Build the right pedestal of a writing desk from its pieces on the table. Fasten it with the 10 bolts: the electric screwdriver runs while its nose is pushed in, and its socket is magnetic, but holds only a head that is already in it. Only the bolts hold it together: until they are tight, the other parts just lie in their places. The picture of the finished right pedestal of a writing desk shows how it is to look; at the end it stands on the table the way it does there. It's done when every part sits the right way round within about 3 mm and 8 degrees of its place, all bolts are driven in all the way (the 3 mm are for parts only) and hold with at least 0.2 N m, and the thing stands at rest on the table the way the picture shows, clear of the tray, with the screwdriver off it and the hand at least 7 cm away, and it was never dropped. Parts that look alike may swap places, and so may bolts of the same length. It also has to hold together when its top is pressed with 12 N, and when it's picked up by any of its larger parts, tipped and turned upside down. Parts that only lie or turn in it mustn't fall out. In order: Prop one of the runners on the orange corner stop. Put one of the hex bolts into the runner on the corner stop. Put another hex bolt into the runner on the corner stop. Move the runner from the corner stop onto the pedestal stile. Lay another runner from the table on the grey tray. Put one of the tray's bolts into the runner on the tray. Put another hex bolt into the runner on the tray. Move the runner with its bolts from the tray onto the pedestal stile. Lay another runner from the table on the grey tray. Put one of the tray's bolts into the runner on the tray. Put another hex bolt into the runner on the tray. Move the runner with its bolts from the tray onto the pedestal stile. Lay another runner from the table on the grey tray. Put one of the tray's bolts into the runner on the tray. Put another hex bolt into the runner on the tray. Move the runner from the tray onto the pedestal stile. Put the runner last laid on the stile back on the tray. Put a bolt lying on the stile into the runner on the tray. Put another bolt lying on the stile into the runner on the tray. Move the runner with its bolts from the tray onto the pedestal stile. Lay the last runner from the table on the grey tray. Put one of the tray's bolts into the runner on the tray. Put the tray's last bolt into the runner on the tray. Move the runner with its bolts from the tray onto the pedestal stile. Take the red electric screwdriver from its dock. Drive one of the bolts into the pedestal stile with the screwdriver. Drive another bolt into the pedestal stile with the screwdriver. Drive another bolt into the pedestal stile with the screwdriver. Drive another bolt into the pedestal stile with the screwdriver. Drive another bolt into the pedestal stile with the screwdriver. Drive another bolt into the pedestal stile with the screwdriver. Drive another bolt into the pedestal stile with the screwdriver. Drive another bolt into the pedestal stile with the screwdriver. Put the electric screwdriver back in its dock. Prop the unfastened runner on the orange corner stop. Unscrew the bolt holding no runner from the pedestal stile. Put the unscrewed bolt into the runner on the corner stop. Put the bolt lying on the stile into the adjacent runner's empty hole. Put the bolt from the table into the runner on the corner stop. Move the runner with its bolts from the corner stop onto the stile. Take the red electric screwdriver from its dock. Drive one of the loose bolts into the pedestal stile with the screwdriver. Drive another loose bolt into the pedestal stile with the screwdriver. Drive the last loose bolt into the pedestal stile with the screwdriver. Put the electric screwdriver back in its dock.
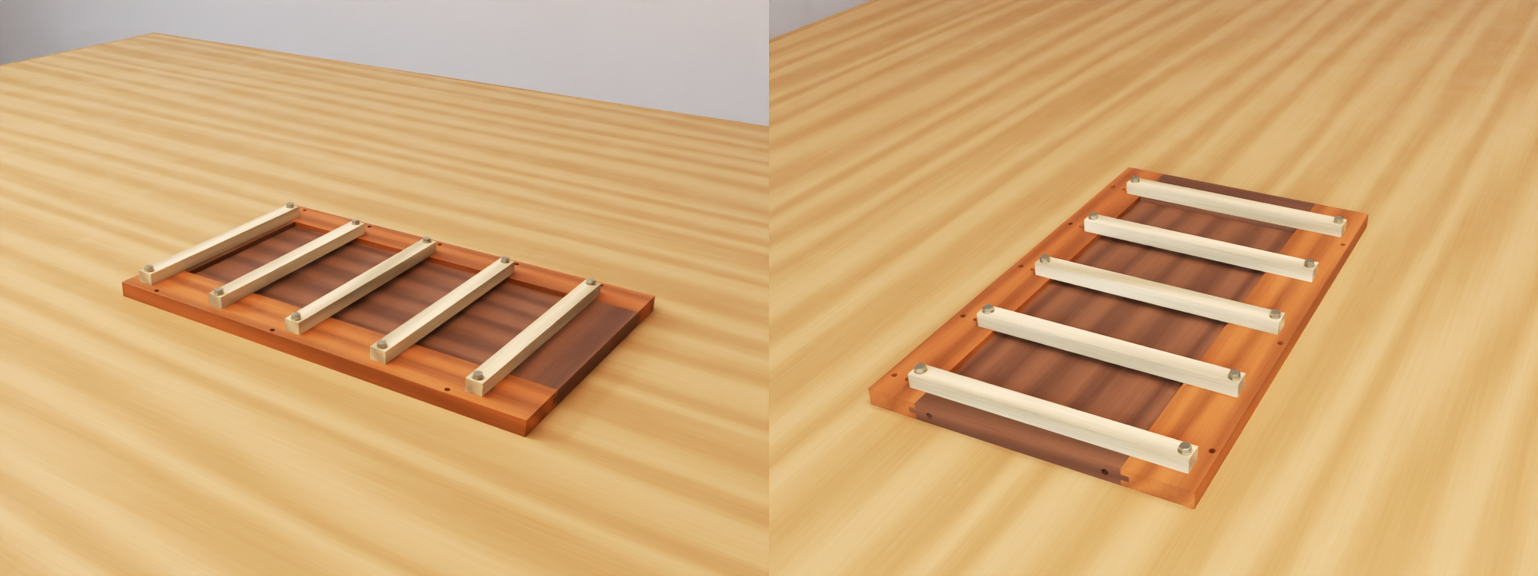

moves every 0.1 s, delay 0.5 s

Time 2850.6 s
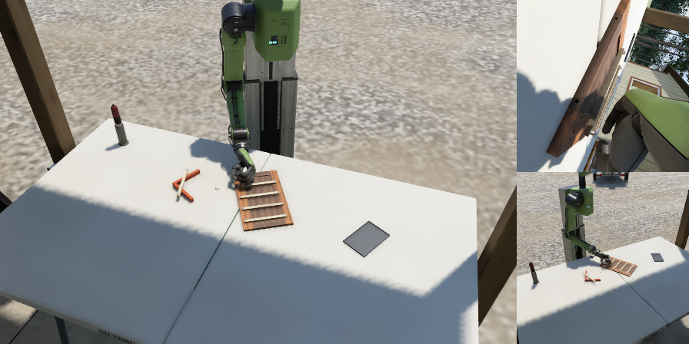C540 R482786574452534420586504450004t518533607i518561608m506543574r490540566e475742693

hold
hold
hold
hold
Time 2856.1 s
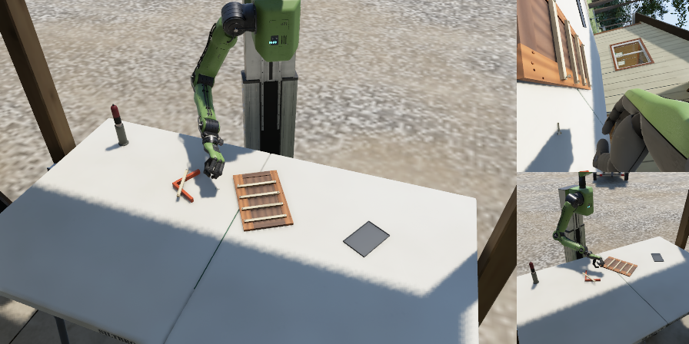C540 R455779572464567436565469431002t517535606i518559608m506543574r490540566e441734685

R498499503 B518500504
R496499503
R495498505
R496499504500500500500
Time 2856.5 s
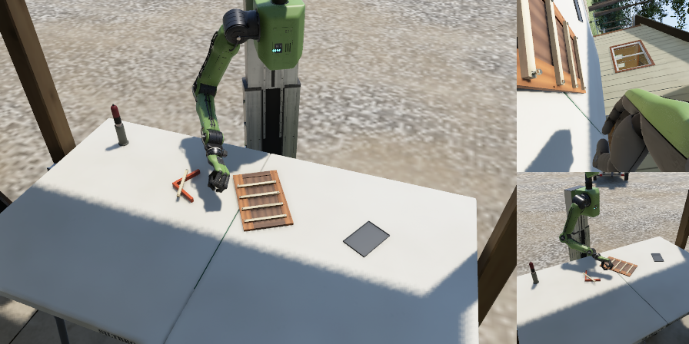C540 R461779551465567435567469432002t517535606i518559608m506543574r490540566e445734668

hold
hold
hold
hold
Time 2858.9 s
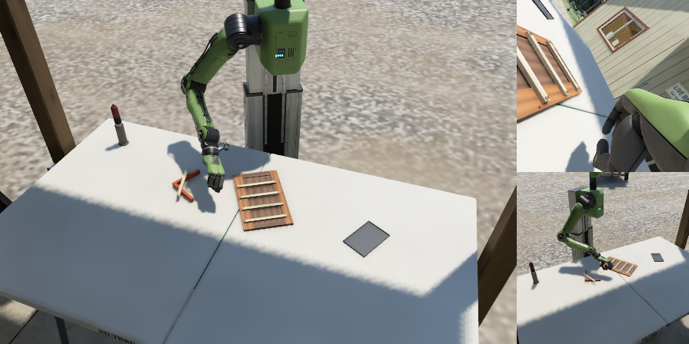C540 R459780557484589457539465415002t517535606i518559608m506543574r490540566e431723665

R497506514507513490500
R498507513506513490500
R498509513506513490500
R497511512505513491500
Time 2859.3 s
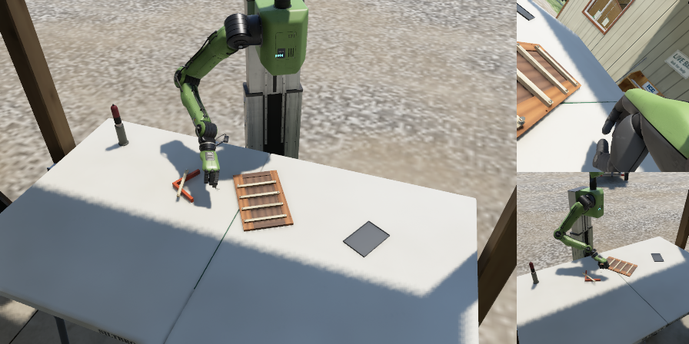C540 R457781565494595470518472406002t517535606i518559608m506543574r490540566e426717666

R497512509504512492500
R498512506503510494500
R499510505503508496500
R500506503502505498500
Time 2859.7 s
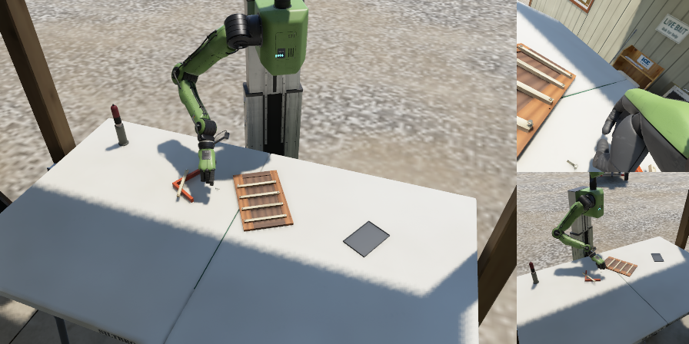C540 R456784571505598480495480402002t517535606i518559608m506543574r490540566e425716669

hold
hold
hold
hold
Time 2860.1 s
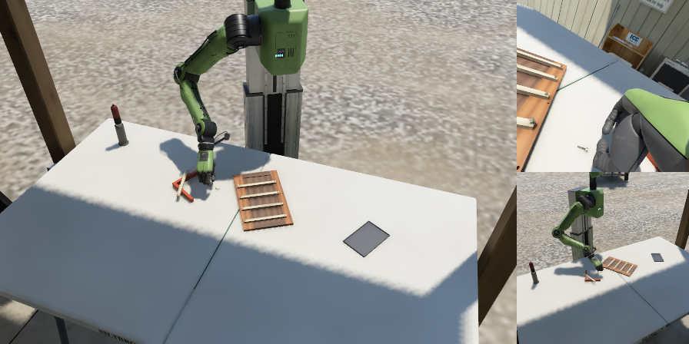C540 R455789575513598484477487403002t517535606i518559608m506543574r490540566e428717671

hold
hold
hold
hold
hold
hold
hold
hold
hold
R500500500
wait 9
R501501500
R505504499501502501500
R509508499502502501500
R511511499502501501500
R510511499
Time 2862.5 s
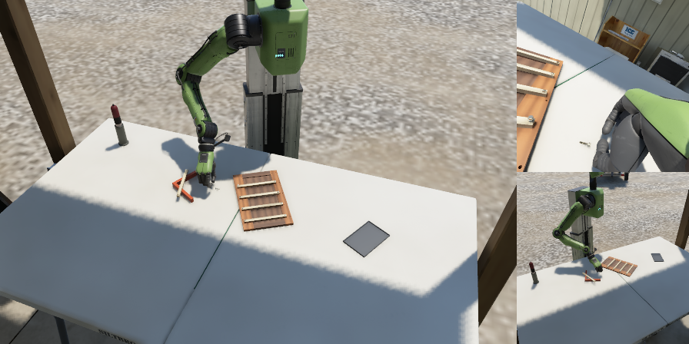C540 R455790576513598485474489404002t517535606i518559608m506543574r490540566e429718671

R506509500
R502506500
R500503500
hold
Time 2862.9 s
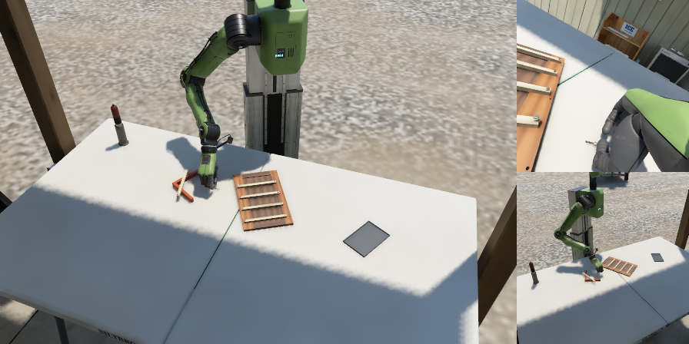C540 R458793575512598487472491404002t517535606i518559608m506543574r490540566e435723671

hold
hold
hold
hold
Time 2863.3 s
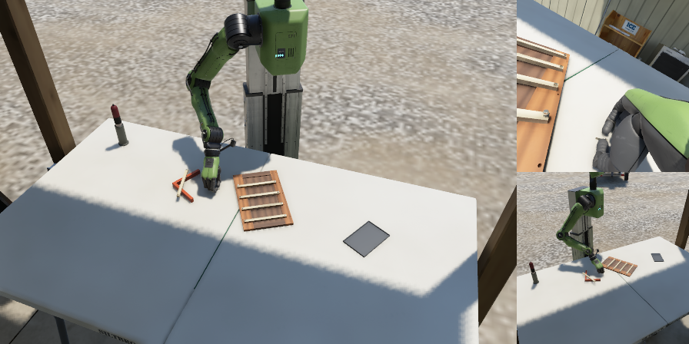C540 R460796575512598487472491404002t517535606i518559608m506543574r490540566e438725672

R500501500
hold
R500501501
R500501501
hold
R500501500
R500502500
R500500500
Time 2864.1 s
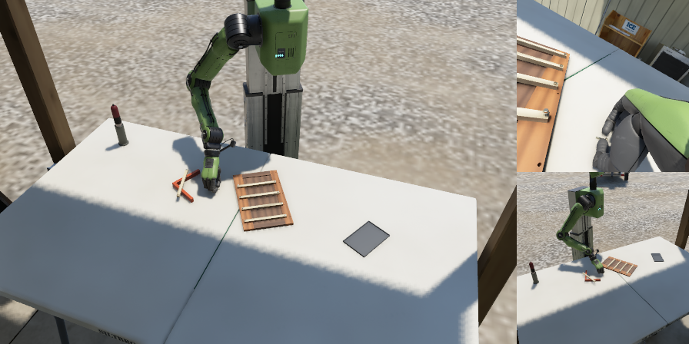C540 R459797575512598487472491404002t517535606i518559608m506543574r490540566e438726672

hold
hold
hold
hold
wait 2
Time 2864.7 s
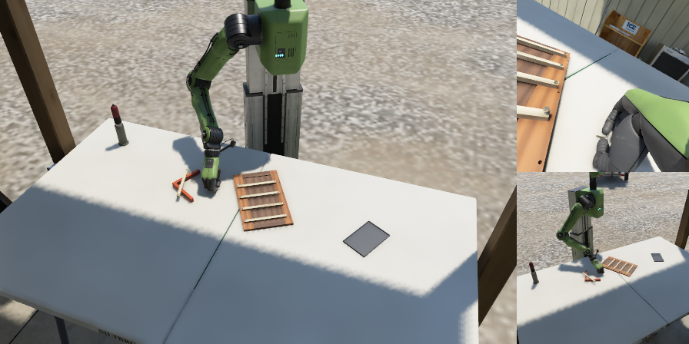C540 R459797576512598487473491404002t517535606i518559608m506543574r490540566e438726672

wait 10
Rt500505500i500495500
hold
hold
Ri500495500
R501500500t500502500
Rt500503500
Rt500500499i500499499r500500499
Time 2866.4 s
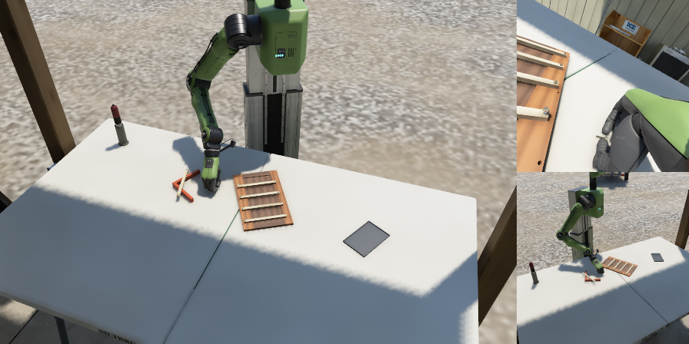C540 R459797575512598487473491404000t517537606i518557608m506543574r490540566e438726672

Rt500501498i500498498m500500498r500500497
Rt501502498i501497498m500500497
Rm500500497r500500497
R500497500m500500497r500501498
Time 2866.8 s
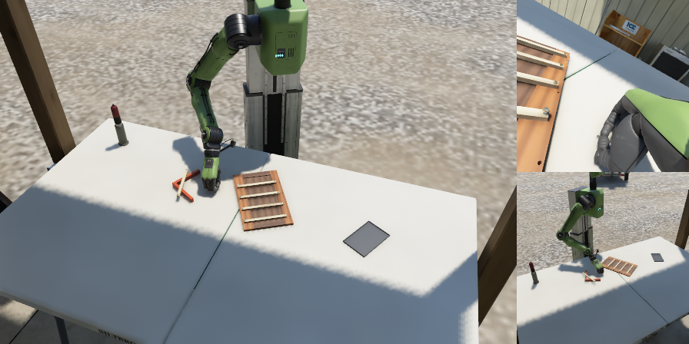C540 R460797575512598487473491404000t517540607i519553609m506543574r490540566e439726672

R501491500r500501498
R501487500m500501498
R500487499r500500499
R500491500
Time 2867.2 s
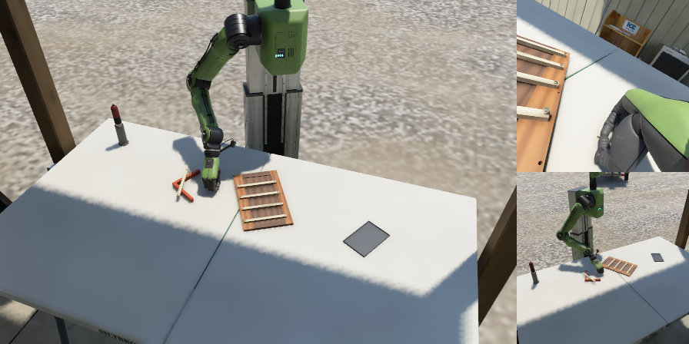C540 R459797575512598488473491404000t518540606i519553608m506543572r490540563e439726672

hold
R501499500
hold
hold
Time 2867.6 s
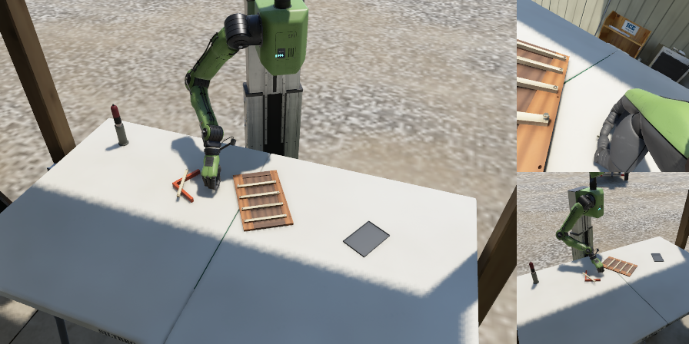C540 R460793575512598487472491404000t518540606i520552608m506544569r490541561e436724672

hold
hold
hold
hold
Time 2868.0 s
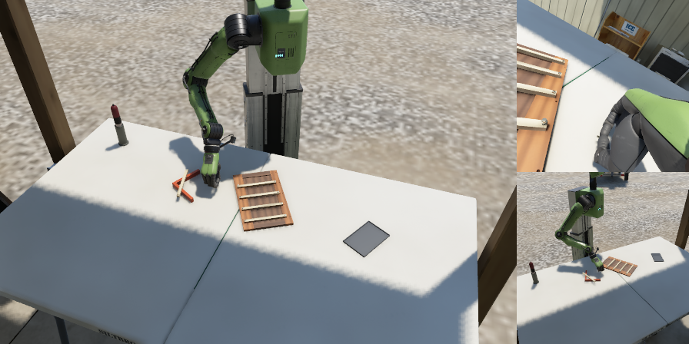C540 R460791575512598487472491404000t518540606i520552608m506544568r490541561e435723672

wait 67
R499499499499498501500
R497498498498495503500
R496498497497491505500
R495497496495488506500
R494496495494486507500
R494495494494485508500
R494495494494485509500
R495495494493485508500
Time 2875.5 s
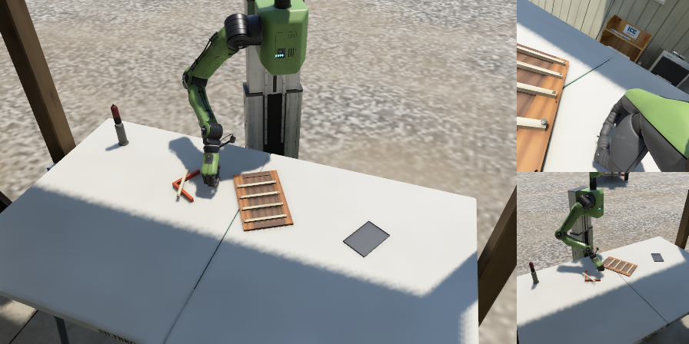C540 R459791575510599486478488403000t518540606i520552608m506544568r490541561e434722671

R494495494493485508500
R494496494493486509500
R494495494493486509500
R494495494493486508500
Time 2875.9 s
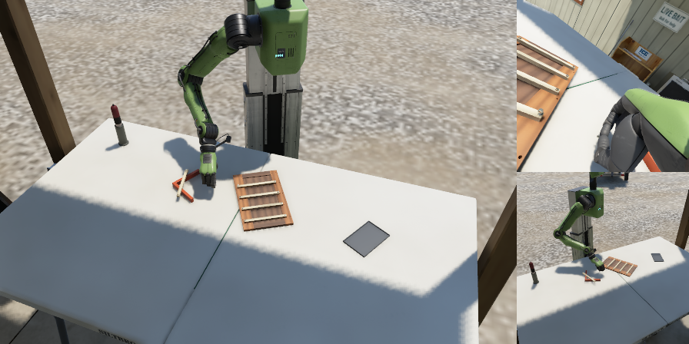C540 R456789572502598479501479402000t518540606i520552608m506544568r490541561e429718670

R494495494492486509500
R494494495492486509500
R494494495492486509500
R494494495492486509500
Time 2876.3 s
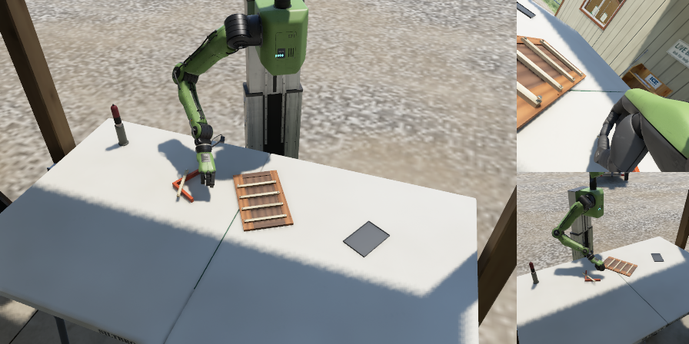C540 R454787569496595468525470408000t518540606i520552608m506544568r490541561e424715668

R494494495491486508500
R494494496491487508500
R494494496491487509500
R495494496490487509500
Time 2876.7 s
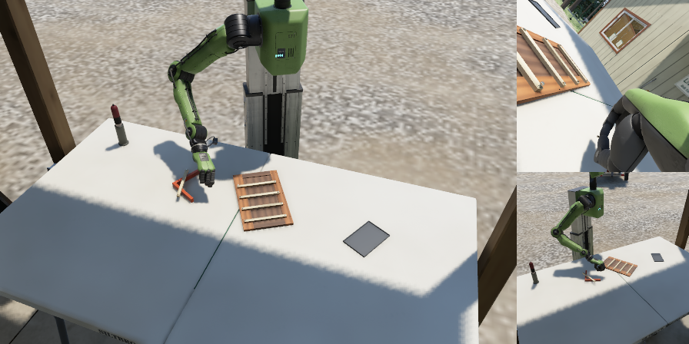C540 R451784566492590456549465420000t518540606i520552608m506544568r490541561e421711666

R495494496490489509500
R495494496491490508500
R496495496493492506500
R497497497495495504500
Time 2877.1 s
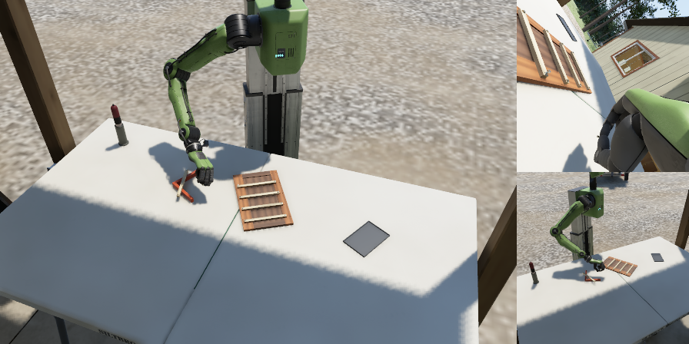C540 R448781564491582443568463437000t518540606i520552608m506544568r490541561e417708663

R498498499
hold
R500500500500500500500
hold
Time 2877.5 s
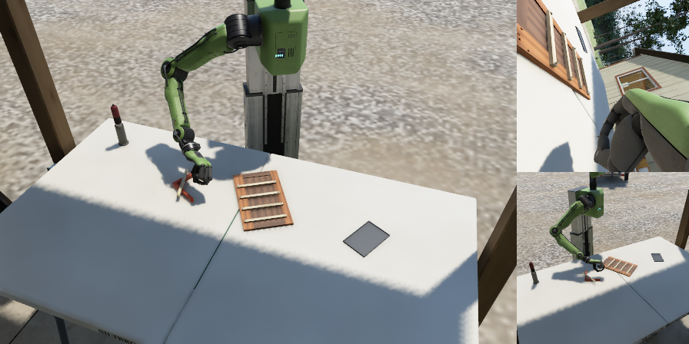C540 R446778562492571430582465455000t518540606i520552608m506544568r490541561e416707662

hold
hold
B501500502
R502499500 B502500504
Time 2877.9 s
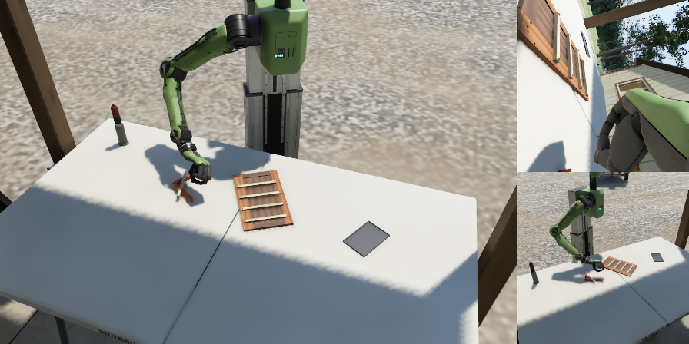C540 R446777561492569428584466459000t518540606i520552608m506544568r490541561e416706661

R503498499 B503500508
R504498499499499500500 B504500511
R504497499 B505500514
R504497499 B506500516
R503497499 B507500518
R503498499 B508500519
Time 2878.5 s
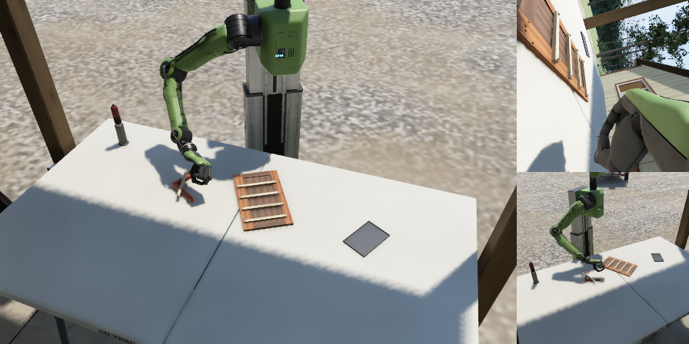C540 R447777559493569428585466459000t518540606i520552608m506544568r490541561e416706659

R502498499 B508500521
R502498500499499500500 B509500522
R502498500 B509500523
B509500523
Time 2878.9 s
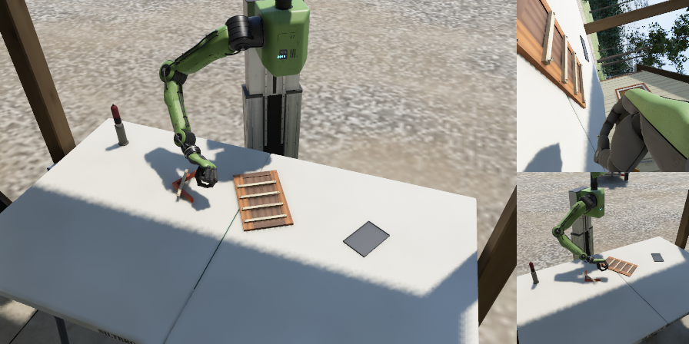C540 R455776553497568427587465465000t518540606i520552608m506544568r490541561e417706652

R501499500 B509500523
B509500522
R500500500 B509500521
B508500520
